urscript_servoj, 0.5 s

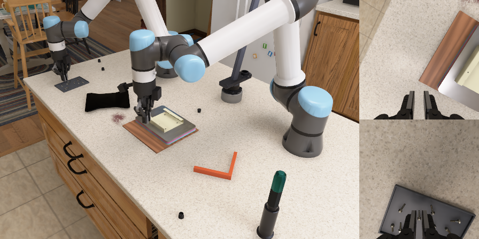R joints -38 21 113 134 90 24, 560 -644 49, -1 0 -100, -89 -46 0, 8. L joints 23 17 98 115 90 -37, 543 67 162, 0 0 -100, -86 -50 0, 13. Camera 1036 817 761, -54 -62 -57, -76 65 1
servoj([-0.6698, 0.3622, 1.9722, 2.3306, 1.5673, 0.4205]) # right
rq_move(231) # right
servoj([0.4053, 0.3049, 1.7044, 2.0117, 1.5699, -0.6383]) # left
rq_move(215) # left

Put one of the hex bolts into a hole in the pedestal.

servoj([-0.6687, 0.3975, 1.9845, 2.3775, 1.5673, 0.4215]) # right
rq_move(228) # right
